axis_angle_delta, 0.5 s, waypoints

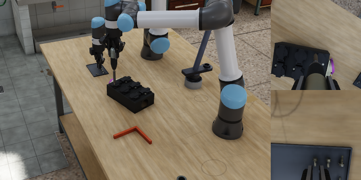R 447 -364 803, 1 0 -100, -6 100 0, 10. L 475 -46 1043, 0 2 -100, 50 -87 -2, 34. Camera 1084 1538 1946, -35 -76 -55, -91 41 2

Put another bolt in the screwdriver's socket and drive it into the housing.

right position: 0.0 0.0 0.0
left position: -0.1 -0.1 -0.8; gripper: 2.4
